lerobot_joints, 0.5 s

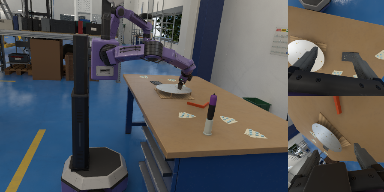R joints 112 48 55 90 -19 -47 65, 597 -134 186, 21 70 -68, -60 -45 -66, 94. L joints 170 -4 -29 105 32 -81 -8, 426 405 334, 0 0 -100, 0 100 0, 94. Torso joints 705. Base. Camera -15 -1530 523, 22 93 -29, 97 -21 8
{"right_j1.pos": 111.7, "right_j2.pos": 47.5, "right_j3.pos": 55.1, "right_j4.pos": 90.0, "right_j5.pos": -18.9, "right_j6.pos": -46.8, "right_j7.pos": 64.7, "right_grip.pos": 100, "left_j1.pos": 169.5, "left_j2.pos": -3.7, "left_j3.pos": -28.9, "left_j4.pos": 104.7, "left_j5.pos": 31.9, "left_j6.pos": -80.5, "left_j7.pos": -8.4, "left_grip.pos": 100, "t1.pos": 704.9, "forward.pos": 0.0, "left.pos": 0.0, "turn_left.pos": 0.0}

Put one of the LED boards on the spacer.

{"right_j1.pos": 115.5, "right_j2.pos": 44.3, "right_j3.pos": 50.4, "right_j4.pos": 85.9, "right_j5.pos": -32.2, "right_j6.pos": -69.7, "right_j7.pos": 108.3, "right_grip.pos": 100, "left_j1.pos": 169.6, "left_j2.pos": -3.7, "left_j3.pos": -28.9, "left_j4.pos": 104.7, "left_j5.pos": 31.9, "left_j6.pos": -80.6, "left_j7.pos": -8.4, "left_grip.pos": 100, "t1.pos": 705.0, "forward.pos": 0.0, "left.pos": 0.0, "turn_left.pos": 0.0}
